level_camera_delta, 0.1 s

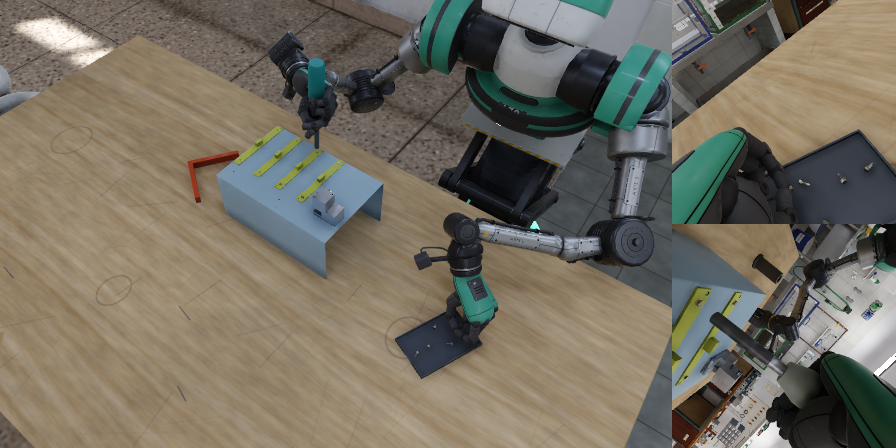R -59 755 842, -22 10 -97, 97 15 -20, 0, tips 15 51 120, 23 45 124, 5 37 118, -10 39 72, -22 38 70. L 234 992 509, -19 98 -12, -52 0 85, 0, tips 18 -39 105, 19 -52 107, 6 -44 67, -10 -41 60, -21 -40 54. Base. Camera 1013, -1 78 62, 100 1 0

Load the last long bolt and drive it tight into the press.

R500499500501500500500t514525484i491475484m499495496r500501493l502502490 L501499501501501501500t500498499i500501499m500500500r500500500l500500500 B500500500
